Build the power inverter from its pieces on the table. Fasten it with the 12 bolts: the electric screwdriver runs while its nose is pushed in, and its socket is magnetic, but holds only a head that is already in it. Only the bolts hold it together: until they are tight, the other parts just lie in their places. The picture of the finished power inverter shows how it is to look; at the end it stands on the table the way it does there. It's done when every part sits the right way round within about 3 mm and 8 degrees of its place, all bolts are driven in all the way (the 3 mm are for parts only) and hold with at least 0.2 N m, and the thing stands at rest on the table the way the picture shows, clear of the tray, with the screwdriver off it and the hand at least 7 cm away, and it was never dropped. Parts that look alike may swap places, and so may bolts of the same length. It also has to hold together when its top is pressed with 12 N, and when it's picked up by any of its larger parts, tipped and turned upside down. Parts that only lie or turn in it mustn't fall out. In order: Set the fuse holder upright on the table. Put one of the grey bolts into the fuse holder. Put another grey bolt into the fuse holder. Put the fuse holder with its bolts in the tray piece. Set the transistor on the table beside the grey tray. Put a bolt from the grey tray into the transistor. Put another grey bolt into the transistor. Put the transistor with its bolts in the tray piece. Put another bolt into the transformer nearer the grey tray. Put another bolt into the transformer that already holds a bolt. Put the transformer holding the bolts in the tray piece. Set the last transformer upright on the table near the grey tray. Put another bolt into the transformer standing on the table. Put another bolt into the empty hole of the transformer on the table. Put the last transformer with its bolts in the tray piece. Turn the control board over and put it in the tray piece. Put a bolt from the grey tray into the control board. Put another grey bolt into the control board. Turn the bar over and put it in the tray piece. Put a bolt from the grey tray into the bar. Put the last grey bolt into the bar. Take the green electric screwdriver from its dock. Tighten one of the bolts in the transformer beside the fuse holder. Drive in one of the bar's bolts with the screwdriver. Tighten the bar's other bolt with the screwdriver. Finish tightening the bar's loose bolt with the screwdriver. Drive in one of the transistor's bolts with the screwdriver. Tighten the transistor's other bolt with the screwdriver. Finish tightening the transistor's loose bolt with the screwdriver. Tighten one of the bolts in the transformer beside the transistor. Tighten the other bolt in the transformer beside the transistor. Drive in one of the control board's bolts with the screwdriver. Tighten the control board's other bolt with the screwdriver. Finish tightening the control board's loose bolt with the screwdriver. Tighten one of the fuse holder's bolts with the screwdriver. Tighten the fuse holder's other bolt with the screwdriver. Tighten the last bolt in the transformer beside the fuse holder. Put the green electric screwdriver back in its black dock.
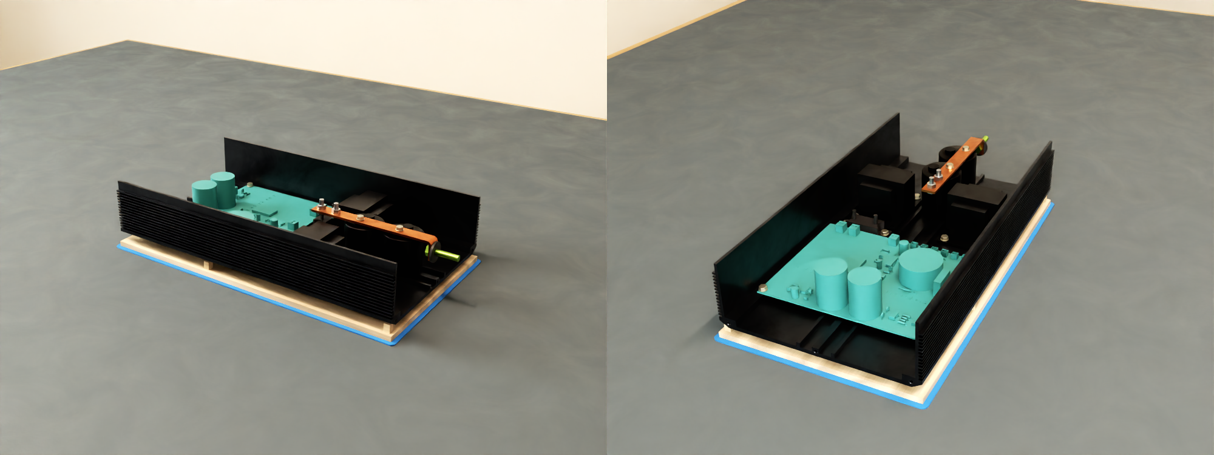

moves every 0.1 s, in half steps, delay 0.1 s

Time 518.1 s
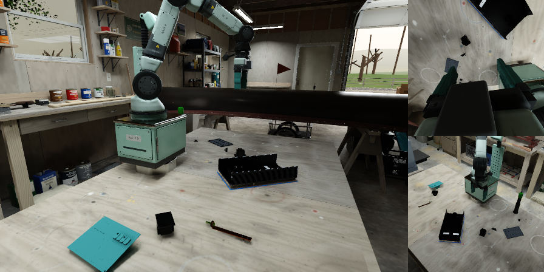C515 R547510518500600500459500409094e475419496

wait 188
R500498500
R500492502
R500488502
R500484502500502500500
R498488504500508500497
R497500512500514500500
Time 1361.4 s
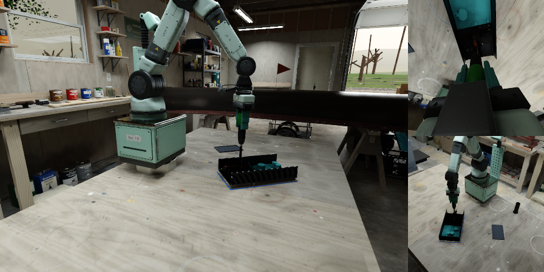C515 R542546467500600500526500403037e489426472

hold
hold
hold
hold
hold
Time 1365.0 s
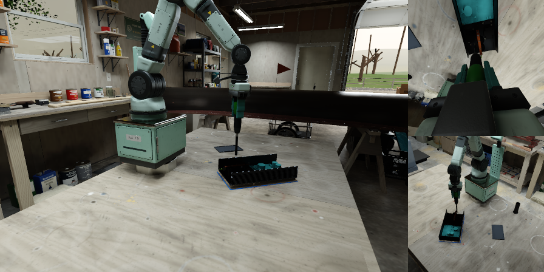C515 R537539472500600500526500403037e480422476

R496566504
R500550500
R498534502
R498516500
R500506498
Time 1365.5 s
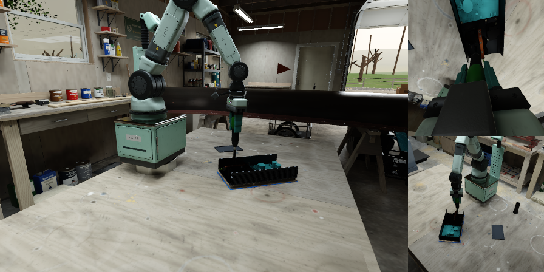C515 R536551472500600500526500403037e489426474

hold
R500498500
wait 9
R500502500
R500506502
R500508502
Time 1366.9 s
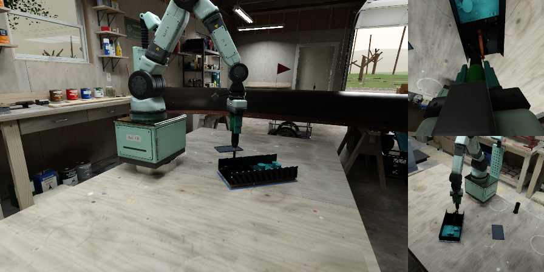C515 R537552472500600500526500403037e490427474

R498510502
R498510500
hold
hold
hold
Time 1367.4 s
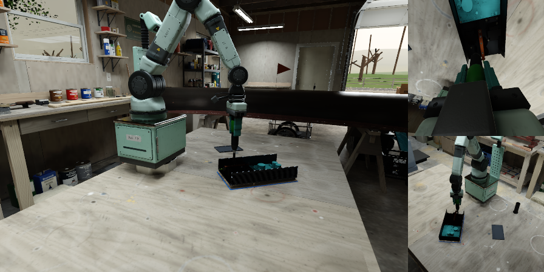C515 R536554472500600500526500403037e491428473

hold
hold
hold
hold
R500504502
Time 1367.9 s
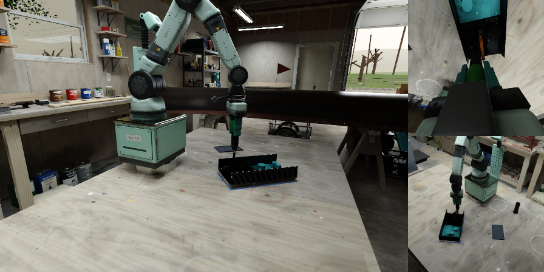C515 R536554472500600500526500403037e491428473

R500508502
R500508500
R500506500
R500508500
hold
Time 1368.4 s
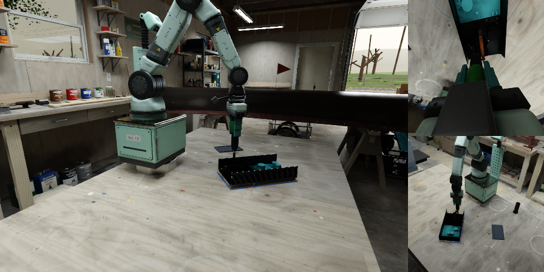C515 R536555472500600500526500403037e492428474

hold
R500508500
hold
hold
R498508500
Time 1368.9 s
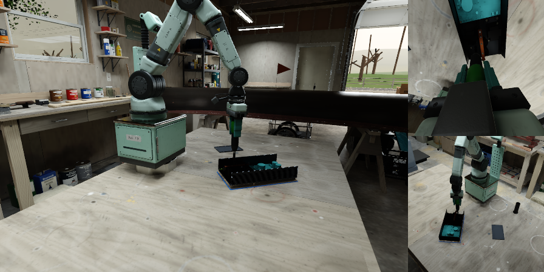C515 R537555472500600500526500403037e492428474

hold
hold
R500508500
hold
hold
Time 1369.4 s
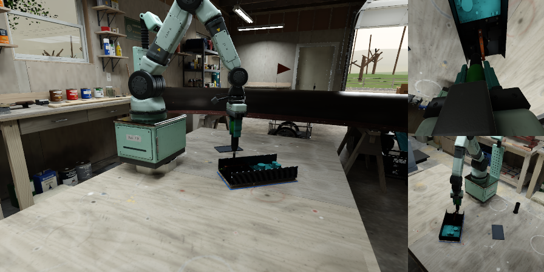C515 R536555472500600500526500403037e492428474

R498510500
hold
hold
R500508500
hold
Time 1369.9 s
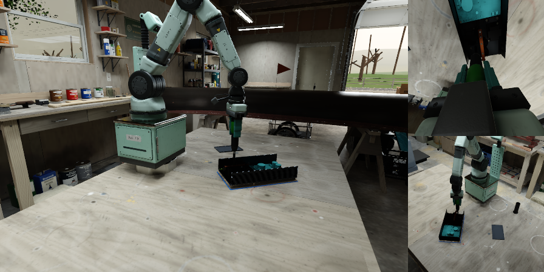C515 R536556472500600500526500403037e492428474

hold
hold
R498502500
R498494500
R498488498
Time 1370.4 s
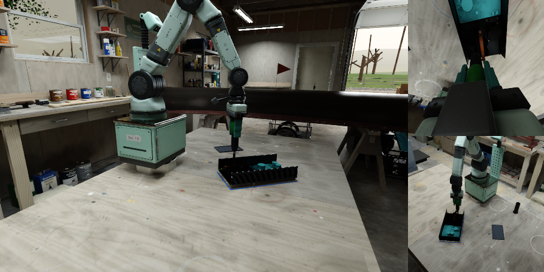C515 R536555472500600500526500403037e492428474

R498484498
R500482500
hold
hold
hold
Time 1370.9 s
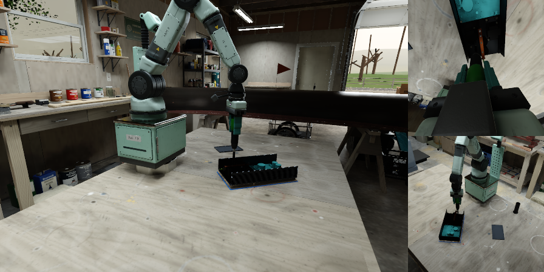C515 R536553472500600500526500403037e490427474

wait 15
R498496500
R496492502500500502500
R497486506
R497484512
R496486517
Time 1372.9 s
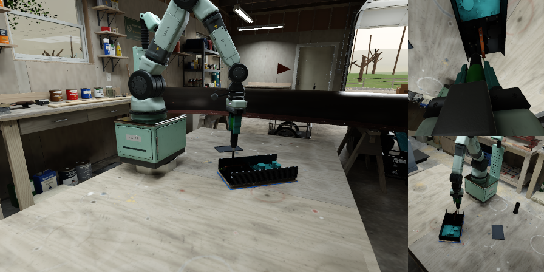C515 R536551473499600500526500403037e488426475

R496492519
R498500516
R499506510
R499508506500500498500
R500508502
